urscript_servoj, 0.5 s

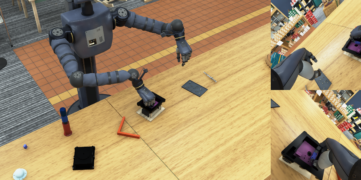R joints 74 10 -85 80 44 -66 57, 610 65 74, 0 1 -100, 95 31 0, 12, tips 15 27 124, 15 64 125, 7 44 67, -10 41 60, -21 41 54. L joints 58 52 -28 101 60 -93 19, 579 325 263, 0 0 -100, -99 16 0, 16, tips 15 -25 125, 15 -69 125, 7 -43 74, -10 -40 66, -22 -39 59. Torso joints 631. Base. Camera 1673 -763 1415, -61 42 -67, 57 82 -1
servoj([1.2866, 0.1827, -1.4855, 1.3888, 0.7650, -1.1522, 1.0018]) # right
rq_move(223) # right
set_thumb([0.015, 0.027, 0.124]) # right
set_index([0.015, 0.064, 0.125]) # right
set_middle([0.007, 0.044, 0.067]) # right
set_ring([-0.010, 0.041, 0.060]) # right
set_little([-0.021, 0.041, 0.054]) # right
servoj([1.0150, 0.9025, -0.4900, 1.7634, 1.0522, -1.6177, 0.3310]) # left
rq_move(211) # left
set_thumb([0.015, -0.025, 0.125]) # left
set_index([0.015, -0.069, 0.125]) # left
set_middle([0.007, -0.043, 0.074]) # left
set_ring([-0.010, -0.040, 0.066]) # left
set_little([-0.022, -0.039, 0.059]) # left
set_torso([0.631])
set_base([0.000, 0.000, 0.0000])

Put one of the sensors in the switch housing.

servoj([1.2904, 0.1891, -1.4818, 1.3962, 0.7700, -1.1570, 0.9985]) # right
rq_move(255) # right
set_thumb([0.016, 0.032, 0.123]) # right
set_index([0.016, 0.060, 0.124]) # right
set_middle([0.007, 0.044, 0.066]) # right
set_ring([-0.010, 0.042, 0.059]) # right
rq_move(212) # left
set_thumb([0.015, -0.025, 0.124]) # left
set_middle([0.006, -0.043, 0.074]) # left
set_ring([-0.010, -0.041, 0.065]) # left
set_little([-0.021, -0.039, 0.059]) # left
